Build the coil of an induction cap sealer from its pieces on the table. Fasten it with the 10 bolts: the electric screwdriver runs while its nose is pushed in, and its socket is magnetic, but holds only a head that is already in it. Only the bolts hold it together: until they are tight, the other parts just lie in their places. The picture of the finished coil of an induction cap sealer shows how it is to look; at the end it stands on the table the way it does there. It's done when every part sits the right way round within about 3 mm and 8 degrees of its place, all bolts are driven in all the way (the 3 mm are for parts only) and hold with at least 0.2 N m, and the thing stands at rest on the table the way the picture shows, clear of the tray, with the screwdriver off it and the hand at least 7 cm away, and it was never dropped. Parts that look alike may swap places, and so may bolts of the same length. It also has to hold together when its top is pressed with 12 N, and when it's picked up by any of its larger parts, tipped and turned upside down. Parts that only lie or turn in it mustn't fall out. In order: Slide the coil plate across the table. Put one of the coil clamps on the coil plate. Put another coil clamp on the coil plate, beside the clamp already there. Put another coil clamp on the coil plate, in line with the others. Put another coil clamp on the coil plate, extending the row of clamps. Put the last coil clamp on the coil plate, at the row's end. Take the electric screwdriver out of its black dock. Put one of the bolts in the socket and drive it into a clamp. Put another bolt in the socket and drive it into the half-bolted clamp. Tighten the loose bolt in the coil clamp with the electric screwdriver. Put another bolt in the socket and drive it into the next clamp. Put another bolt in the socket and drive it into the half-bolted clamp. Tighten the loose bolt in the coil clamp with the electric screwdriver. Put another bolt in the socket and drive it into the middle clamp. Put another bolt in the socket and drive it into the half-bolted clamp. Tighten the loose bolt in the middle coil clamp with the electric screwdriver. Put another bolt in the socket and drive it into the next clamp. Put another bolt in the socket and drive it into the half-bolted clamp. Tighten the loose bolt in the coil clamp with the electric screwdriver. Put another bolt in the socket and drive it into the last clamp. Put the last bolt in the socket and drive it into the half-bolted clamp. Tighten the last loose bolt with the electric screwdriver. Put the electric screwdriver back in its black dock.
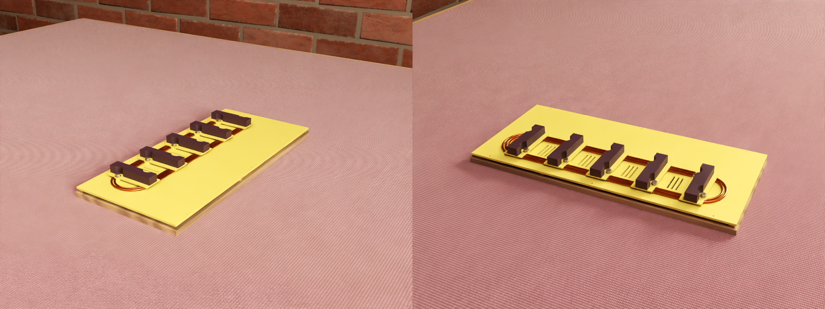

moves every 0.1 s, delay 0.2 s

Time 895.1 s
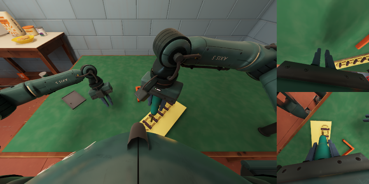C548 R517577298500600501413499550035e591535305 L457616326529593477590481539015e389558285 E500548

L457501506496464513500
L456501507497463513500
L456502507498462512500
L456502507498463511500
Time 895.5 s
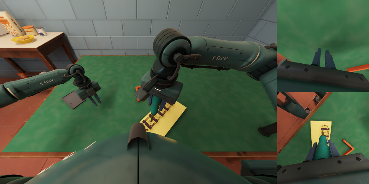C548 R517577298500600501413499550035e591535305 L438617329521596483558501581015e382555278 E500548

L457501507499463510500
L457501507500463509500
L457502506501462509500
L456502506502462508500
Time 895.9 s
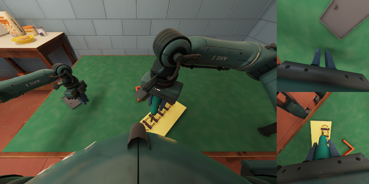C548 R517577298500600501413499550035e591535305 L418618332513599490504510599015e377552271 E500548

L459501506502464507500
L461502505503466506500
L471506503503474505500
L481511502501484503500e499498498
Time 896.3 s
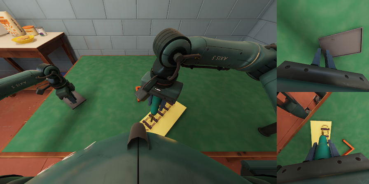C548 R517577298500600501413499550035e591535305 L400618334505600497449505586015e374551265 E500548

L491513501501492501500
L496512501
L499509499
hold
